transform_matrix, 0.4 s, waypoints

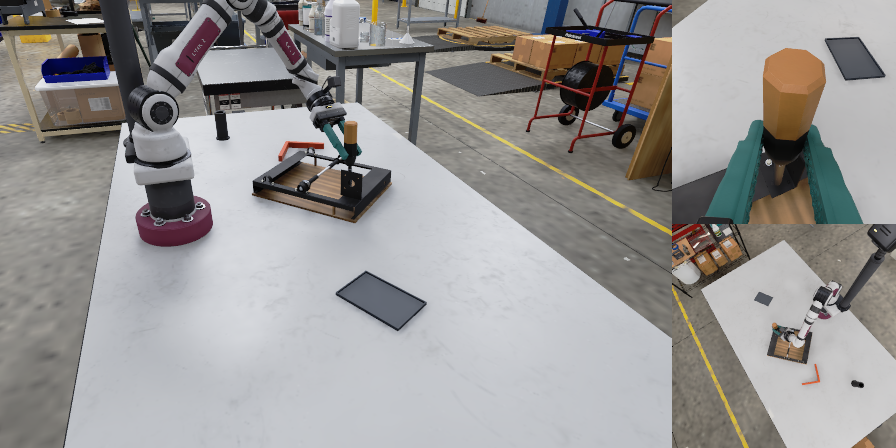R 428 -41 158, 23 -80 -55, -96 -27 0, 30. Camera 53 -998 575, 29 81 -52, 94 -33 1
matrix: 0.149 -0.962 0.227 0.428 -0.529 -0.272 -0.804 -0.041 0.835 0.000 -0.550 0.158; gripper: 0.030

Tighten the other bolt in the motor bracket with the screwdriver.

matrix: 0.149 -0.963 0.223 0.428 -0.538 -0.268 -0.799 -0.041 0.830 -0.001 -0.558 0.155; gripper: 0.000
